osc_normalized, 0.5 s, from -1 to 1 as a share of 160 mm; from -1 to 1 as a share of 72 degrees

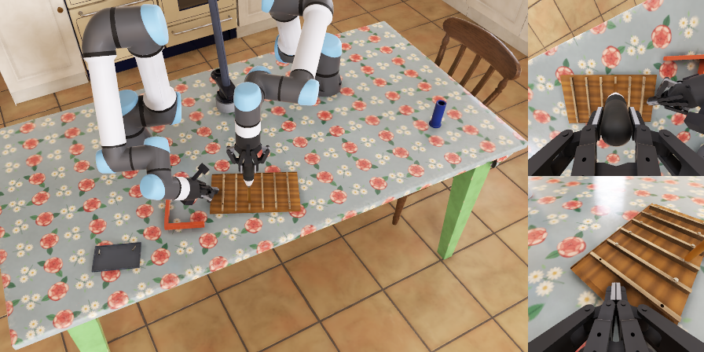R 439 -238 792, -21 74 -64, 96 28 0, 0. L 536 -138 960, 2 -4 -100, -40 -92 3, 36. Camera 1603 -565 2151, -62 28 -73, 42 91 -1

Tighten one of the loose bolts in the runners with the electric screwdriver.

[0.000, 0.000, 0.000, 0.000, 0.000, 0.000, 1.00, -0.001, 0.000, -0.058, 0.000, 0.000, 0.000, 0.37]
